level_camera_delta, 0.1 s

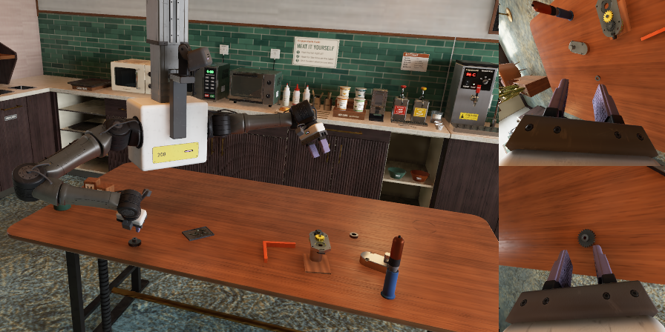R -392 754 1427, -11 79 60, 97 22 -12, 37. L 301 468 1559, 43 82 -38, -61 58 54, 43. Base. Camera 867, 2 33 94, 100 -6 0

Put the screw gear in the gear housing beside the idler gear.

R491516533511478488500 L500500500 B500500500
